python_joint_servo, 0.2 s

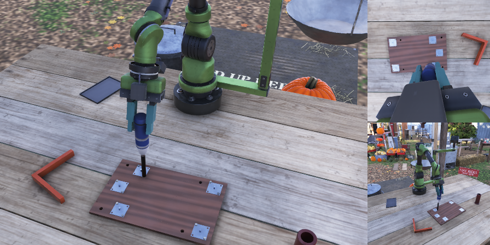R joints 7 2 5 117 -10 47 -25, 401 -6 955, 36 2 -93, 17 -98 5, 34. Camera 966 331 1502, -72 -29 -64, -36 93 -1
arm.servo_j([0.119, 0.037, 0.092, 2.041, -0.179, 0.818, -0.443])
arm.gripper.move(0.034)

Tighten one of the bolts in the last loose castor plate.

arm.servo_j([0.019, 0.025, 0.151, 2.081, -0.460, 0.790, -0.114])
arm.gripper.move(0.000)
